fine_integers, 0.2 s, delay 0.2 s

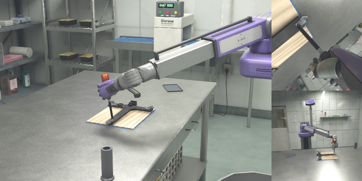R 718 473 143, 60 -78 -20, 64 61 -48, 0, tips 36 65 102, 19 31 73, 6 28 74, -8 26 70, -20 27 69. Base. Camera -76 1996 652, 37 -88 -28, -92 -38 -1
71848,47350,14281,3843,18474,-10092,0,3611,6532,10151,1915,3144,7346,584,2835,7383,-817,2563,6958,-2036,2709,6949,0,0,0

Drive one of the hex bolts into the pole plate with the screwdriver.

69952,47335,15018,4473,17205,-9510,0,3423,6763,10041,1962,3036,6960,584,2935,7383,-925,2861,5361,-1710,2750,5348,4,24,-1
